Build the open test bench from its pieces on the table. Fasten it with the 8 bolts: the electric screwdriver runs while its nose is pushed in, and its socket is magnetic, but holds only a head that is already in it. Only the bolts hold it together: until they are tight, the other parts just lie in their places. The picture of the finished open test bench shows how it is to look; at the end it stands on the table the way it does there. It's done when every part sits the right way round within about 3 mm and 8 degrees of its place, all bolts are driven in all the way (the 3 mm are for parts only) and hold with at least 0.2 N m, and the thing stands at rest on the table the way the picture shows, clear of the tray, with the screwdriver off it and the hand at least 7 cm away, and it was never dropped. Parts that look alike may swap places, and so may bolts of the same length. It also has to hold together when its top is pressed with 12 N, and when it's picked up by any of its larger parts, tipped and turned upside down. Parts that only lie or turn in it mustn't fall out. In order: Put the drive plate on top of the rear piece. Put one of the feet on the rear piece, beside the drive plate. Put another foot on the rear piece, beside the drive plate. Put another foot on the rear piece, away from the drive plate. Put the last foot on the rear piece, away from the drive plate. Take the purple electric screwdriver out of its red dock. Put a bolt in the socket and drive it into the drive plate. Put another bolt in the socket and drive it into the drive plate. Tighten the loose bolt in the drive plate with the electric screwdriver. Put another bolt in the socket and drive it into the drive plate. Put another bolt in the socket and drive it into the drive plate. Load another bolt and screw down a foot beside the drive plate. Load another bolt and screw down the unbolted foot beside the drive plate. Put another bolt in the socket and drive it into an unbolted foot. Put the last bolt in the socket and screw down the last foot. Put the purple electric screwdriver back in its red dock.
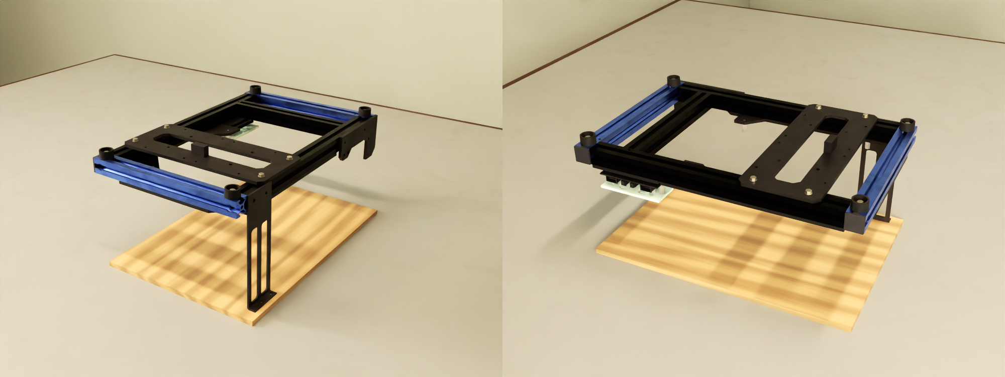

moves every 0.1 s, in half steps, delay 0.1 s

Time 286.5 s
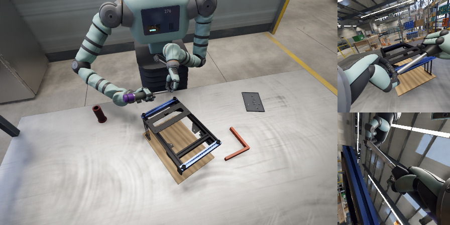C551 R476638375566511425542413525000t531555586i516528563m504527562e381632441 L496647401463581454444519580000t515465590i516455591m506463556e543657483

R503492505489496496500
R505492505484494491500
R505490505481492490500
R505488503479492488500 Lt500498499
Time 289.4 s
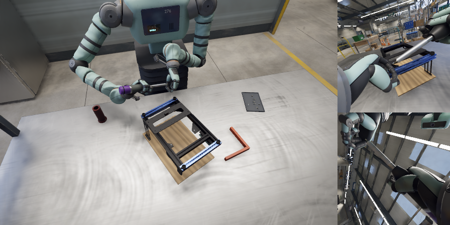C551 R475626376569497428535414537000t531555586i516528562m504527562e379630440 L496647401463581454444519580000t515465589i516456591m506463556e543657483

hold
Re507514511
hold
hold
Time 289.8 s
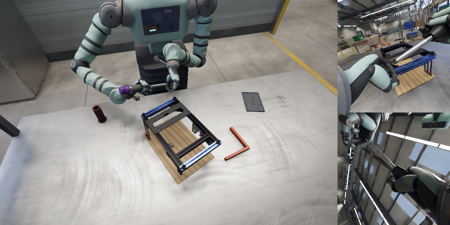C551 R475626376569497428535414537000t531555586i516528562m505527562e380631441 L496647401463581455444519580000t515465589i516456591m506463556e543657483

hold
Ri502508479m500513485
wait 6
Rm499513485
hold
hold
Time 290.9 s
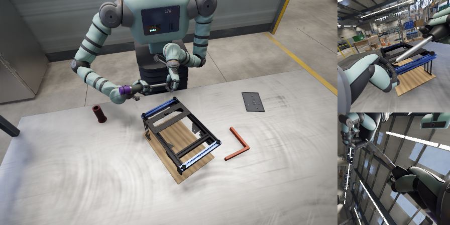C551 R475626376569497428535414537000t531555586i516528562m505527562e380632441 L496647401463581454444519580000t515465589i516456591m506463556e543657483

hold
hold
Rm500513485
hold
hold
hold
Rm501513485
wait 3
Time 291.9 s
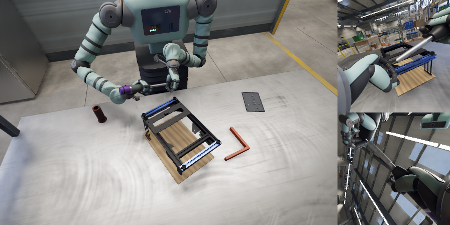C551 R475626376569497428535414537000t531555586i516528562m505527562e380632441 L496647401463581454444519580000t515465589i516456591m506463556e543657483

hold
hold
hold
Rm500513485
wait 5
Rm499513485
hold
hold
hold
Ri501508479
hold
hold
Rm501513485
hold
hold
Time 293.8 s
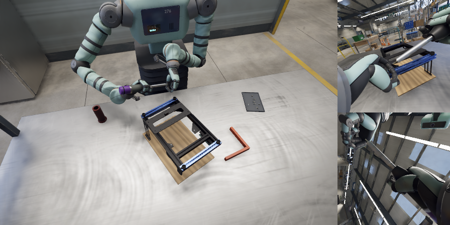C551 R475626376569497428535414537000t531555586i516528562m504527562e380632441 L496647401463581454444519580000t515465589i516456591m506463556e543657483

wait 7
Rm500513485
Ri502508479
R498494502 L509498504i500499500m500500501
R496494501 L522502507502498500500t500503500i499497500m500500502
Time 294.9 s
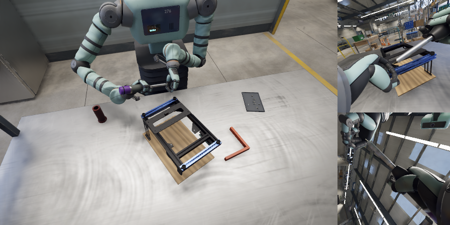C551 R475626376569497428535414537000t531555586i516528562m505527562e380632441 L496647401463581454444519580000t515465589i516456591m506463556e543657483

R498492498498500502500 L542510513503498497500t500507501i499493501
R497486495497498505500 L566516520505496497500t500508501i499493501m500500502e543504527
R496480491494498508500 L581518523507496496500e561500527
R497474488490498512500 L589522523509494494500m500500504e567496532
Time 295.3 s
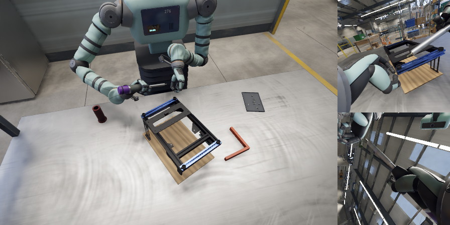C551 R473625375570496428535415539000t531555586i516528562m505527562e379630440 L504649404465583456443518580002t515471590i515450591m506463558e549658487

R501468485487496517500m499513485 L590522525509494494500
R502466481484494520500 L590522525509494494500e561490542
R505464478483492524500 L592522525509494494500
R509464477479492527500 L591520523509494494500
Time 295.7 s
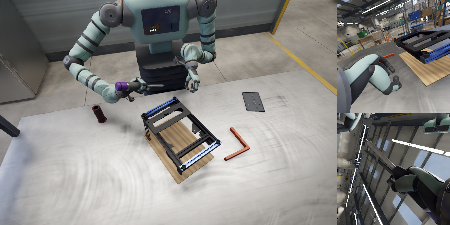C551 R473619372571497430542422546000t531555586i516528562m504527562e377622434 L522654408469586460441515579005t515473590i515448592m506463562e563656496

R511466477477492528500 L591520523509494494500e562478539
R509470477477492528500m500513485 L591522523509494496500
R509474477477492528500 L591522523509494496500
R509478477477492528500 L589522523509494494500e558462540
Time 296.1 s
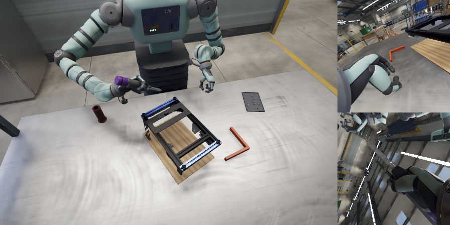C551 R475612366576501435553443562000t531555586i516528562m504527562e376609425 L545660413474590465438512577006t515473590i515448592m506463562e577651505

R510482479478492530500m501513485 L589524523509494494500
R510484479478494530500 L591524523507494494500
R510488479480494529500 L593524522507494494500
R509494477480492529500 L591522523509494496500e548454530
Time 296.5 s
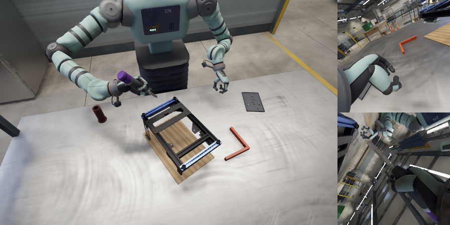C551 R477608361579505439558463572000t531555586i516528562m505527562e378598418 L562665417479593470435510576006t515473590i515448592m506463562e589642515

R509498477477492528500 L592522525509494496500
R510500479477492528500 L592522525509494496500
R510502479479492527500 L590520525509494494500
R508508480479494527500 L588520527509494494500
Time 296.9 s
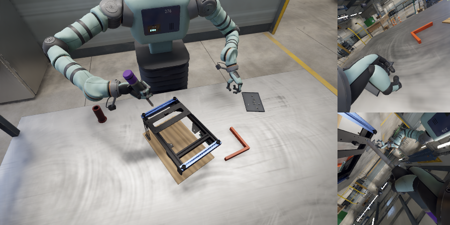C551 R480608355581512442559492581000t531555586i516528562m505527562e382589412 L585671423483596476432506573006t515473590i515448592m506463562e598632521

R507512484483494524500 L590520527509494496500e529456512
R506514488486496520500 L590522525509494496500
R504514491489496515500 L587522524509494496500
R503512493492498512500 L583518522507496496500
